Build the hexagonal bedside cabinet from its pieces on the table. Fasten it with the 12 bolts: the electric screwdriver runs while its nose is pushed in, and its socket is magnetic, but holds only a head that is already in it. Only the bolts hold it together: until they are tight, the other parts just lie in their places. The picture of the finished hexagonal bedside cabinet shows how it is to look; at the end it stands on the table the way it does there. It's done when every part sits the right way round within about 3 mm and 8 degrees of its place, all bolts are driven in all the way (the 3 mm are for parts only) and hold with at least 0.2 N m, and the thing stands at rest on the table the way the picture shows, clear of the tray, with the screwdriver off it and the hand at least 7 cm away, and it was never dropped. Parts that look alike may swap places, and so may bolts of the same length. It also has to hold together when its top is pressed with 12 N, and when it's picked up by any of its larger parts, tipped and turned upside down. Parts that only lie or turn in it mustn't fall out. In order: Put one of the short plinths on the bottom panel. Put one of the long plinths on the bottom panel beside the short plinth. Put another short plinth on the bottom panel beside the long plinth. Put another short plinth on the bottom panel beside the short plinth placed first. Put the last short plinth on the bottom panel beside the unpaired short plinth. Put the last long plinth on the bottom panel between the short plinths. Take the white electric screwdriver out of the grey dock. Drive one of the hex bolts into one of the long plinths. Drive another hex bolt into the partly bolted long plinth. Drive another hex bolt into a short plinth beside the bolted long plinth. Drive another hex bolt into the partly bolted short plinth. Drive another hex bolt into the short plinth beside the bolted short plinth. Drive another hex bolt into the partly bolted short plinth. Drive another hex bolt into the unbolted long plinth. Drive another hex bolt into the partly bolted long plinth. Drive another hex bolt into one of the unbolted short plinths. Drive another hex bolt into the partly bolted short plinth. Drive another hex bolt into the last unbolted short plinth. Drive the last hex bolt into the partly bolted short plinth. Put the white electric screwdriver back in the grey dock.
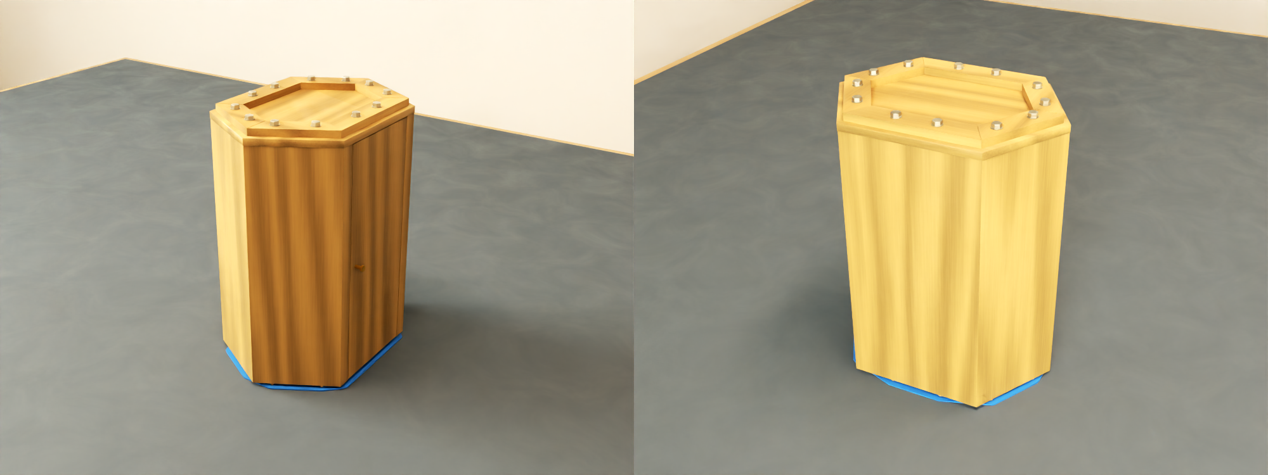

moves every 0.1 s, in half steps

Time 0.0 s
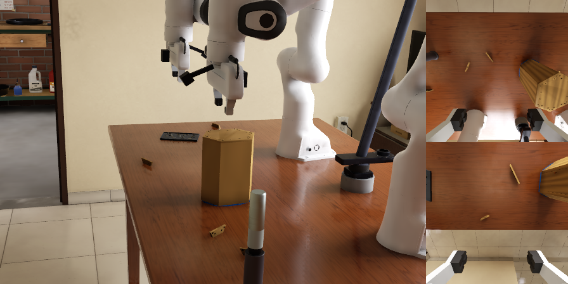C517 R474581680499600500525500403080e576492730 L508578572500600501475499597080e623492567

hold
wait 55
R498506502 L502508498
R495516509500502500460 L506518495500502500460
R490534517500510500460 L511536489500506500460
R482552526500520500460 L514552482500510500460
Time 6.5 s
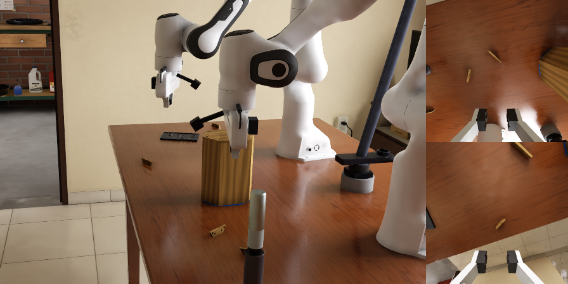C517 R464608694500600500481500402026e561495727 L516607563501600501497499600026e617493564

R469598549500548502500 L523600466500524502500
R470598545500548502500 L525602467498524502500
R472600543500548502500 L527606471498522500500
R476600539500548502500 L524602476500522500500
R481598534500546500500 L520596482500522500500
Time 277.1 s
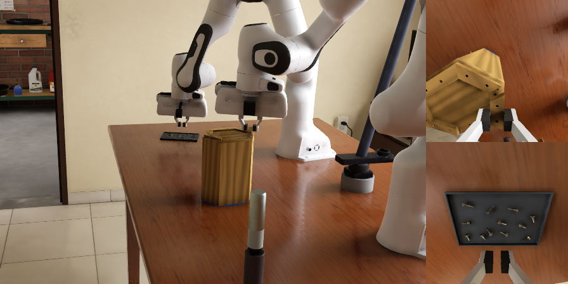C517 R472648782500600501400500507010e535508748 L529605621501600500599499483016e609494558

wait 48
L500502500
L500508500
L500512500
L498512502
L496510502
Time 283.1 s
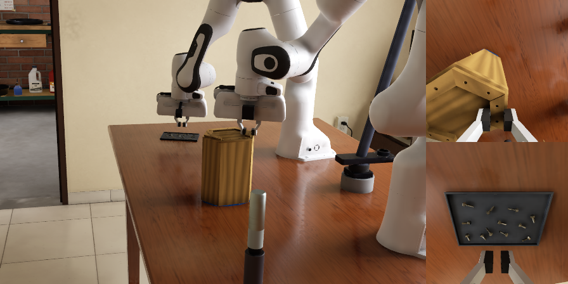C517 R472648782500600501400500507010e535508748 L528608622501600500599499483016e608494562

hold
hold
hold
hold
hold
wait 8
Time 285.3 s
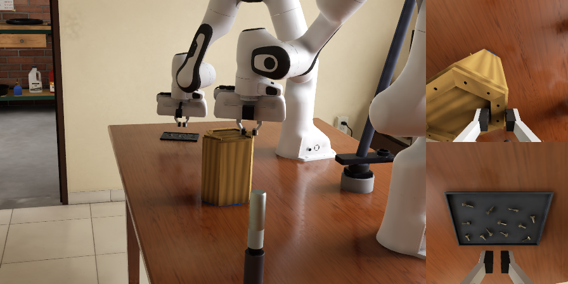C517 R472648782500600501400500507010e535508748 L528608622501600500599499484029e608494562

hold
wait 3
L500494500
L500486500
L500476498
L500466498
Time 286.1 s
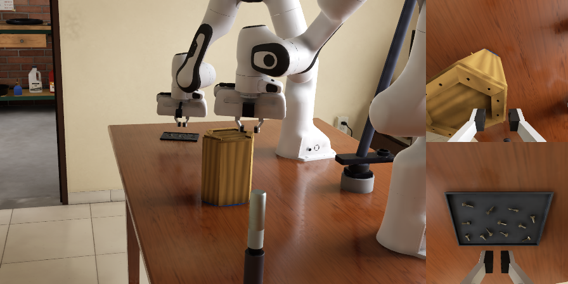C517 R472648782500600500400500507010e535508748 L528605622501600500599499484030e609494559

L500468500e510498477
L500482502e512498501
L500496500e514498515
Le512498517
hold
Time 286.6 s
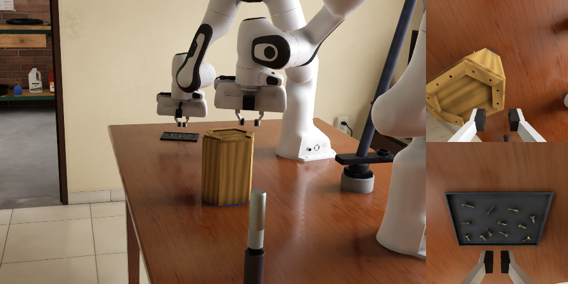C517 R472648782500600500400500507010e535508748 L528601622501600500599499484030e611493558

Le510498515
L498496496500500500496
L492486481500498500500
L484476459e514498477
L484476437500494500500
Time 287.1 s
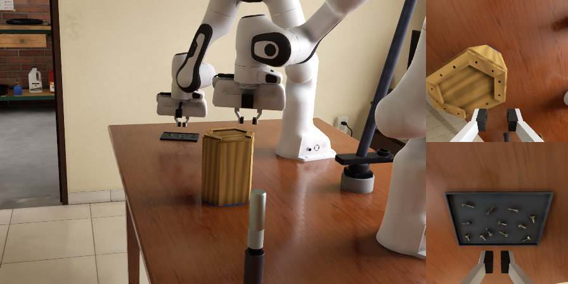C517 R472648782500600500400500507010e535508748 L527599619501600500599500484026e614493558

L488484419500492500500
L490496402500492500500
L495506394500492500500e528502455
L503512393500492500500
L508514397500492500500
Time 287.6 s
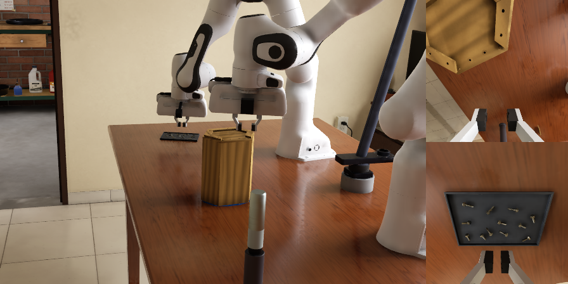C517 R472648782500600500400500507010e535508748 L524597595500600501600500491026e621493545

L512516396498492500500e534506462
L516516396498492500500
L520522398498492500500e537508472
L524526401500490498500
L531526406498490498500e536508480
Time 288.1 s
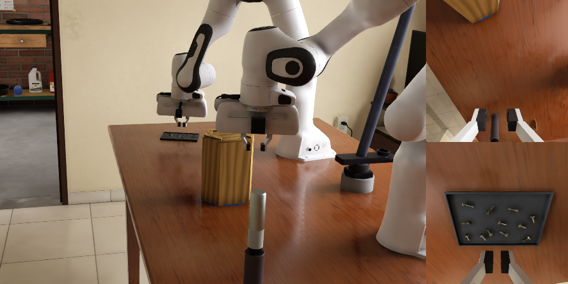C517 R472648782500600500400500507010e535508748 L528602568500600501600500498026e630496536

L533526408498492500500
L537532408498492500500e537508490
L541534407500492500500
L545534411500492500500e534506497
L547530411498490500500
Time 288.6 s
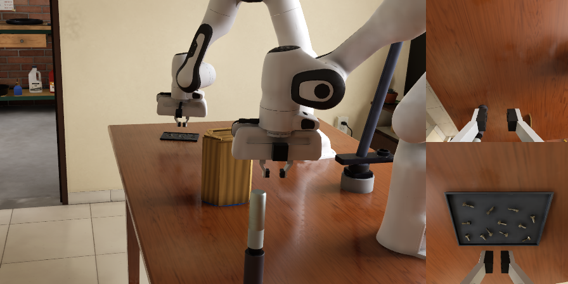C517 R472648782500600500400500507010e535508748 L539611541500600501600500506026e640498532

L551528408498490498500
L553524408498492498500e537508504
L557526412498492500500
L562530417498492500500e527504513
L565532423500490498500
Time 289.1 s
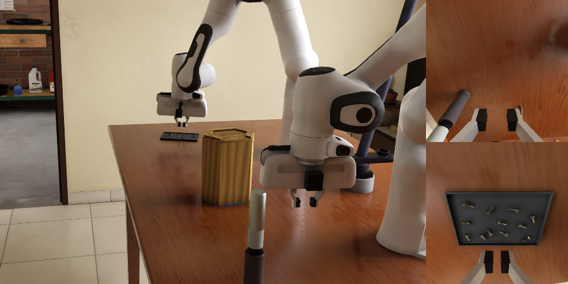C517 R472648782500600500400500507010e535508748 L554619518500600501599500514026e650500533

L565532427500490498500e512498515
L571538431498490500500
L576544434498492500500
L576546438498492498500e483492508
L577546442498492498500e453482513
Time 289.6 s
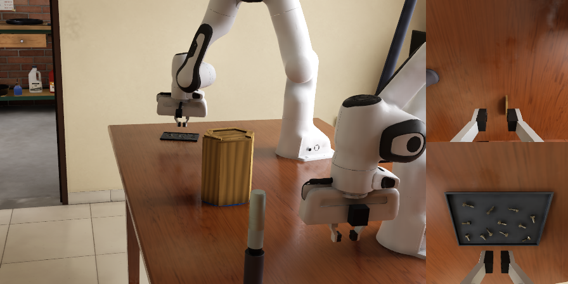C517 R472648782500600501400500507010e535508748 L573629500500600501598500521026e651500536

L579548446500490498500e417474514
L574546454500492500500e400476508
L551534469498494498500
L530520483498496498500
R500500500 L519514490e458496498
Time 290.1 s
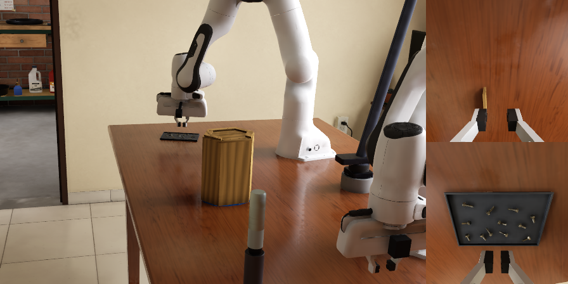C517 R472648782500600501400500507010e535508748 L588639490500600501596500527026e634496537

L519514492
L519514490498498498500e452498499
L519512488498496500500
L517512490e484504485
L518518494500498500500
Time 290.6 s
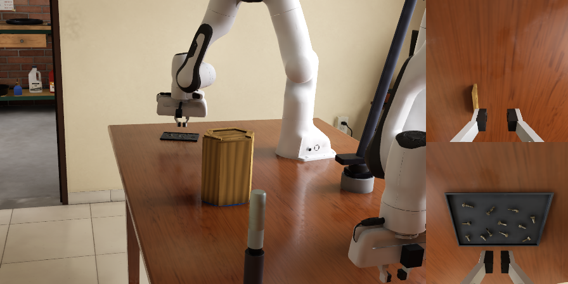C517 R472648782500600501400500507010e535508748 L593642487500600500596500529026e626496535

L518524496500498498500
L520528498
L514526501
L508522499
L502514500
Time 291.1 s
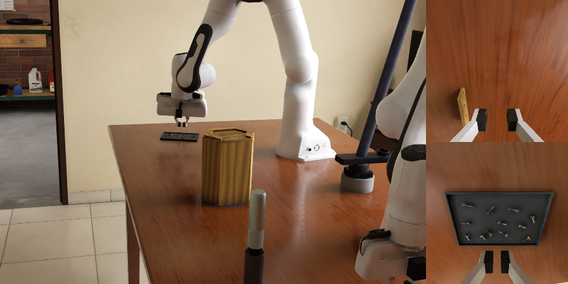C517 R472648782500600501400500507010e535508748 L597648487500600500596500530026e630500525

hold
L500500500
hold
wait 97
L498498498
L496492496
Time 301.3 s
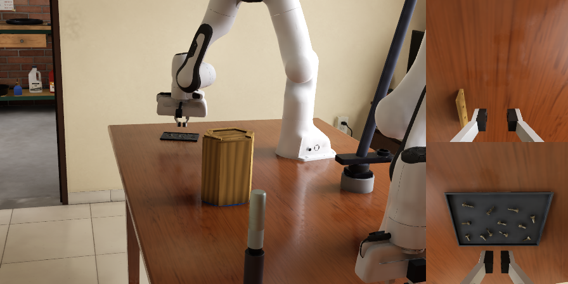C517 R472648782500600501400500507010e535508748 L597649486500600500596500530026e630501524

L489486487
L475484472500502500500
L464488461500504500500
L458494458500506500500
L458502460500506500500
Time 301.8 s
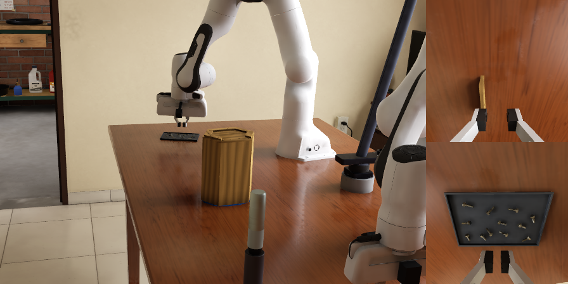C517 R472648782500600501400500507010e535508748 L589646478501600500596499526026e630501523

L467514471500506500500
L480526484
L493534493
L504532498
L508524499
